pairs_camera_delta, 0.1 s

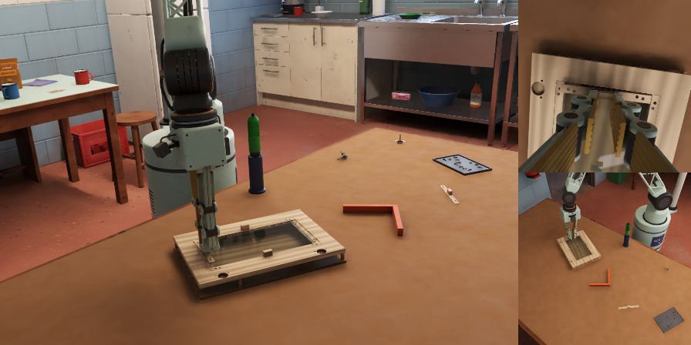R -104 134 1109, 8 96 28, -35 -24 90, 17. Base. Camera 574, -5 -94 -35

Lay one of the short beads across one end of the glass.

position x=+0 y=+3 z=+1 rotation rx=+0.0 ry=+0.0 rz=+0.1 grip=-17 | base forward=+0 left=+0 turn_left=+0.0
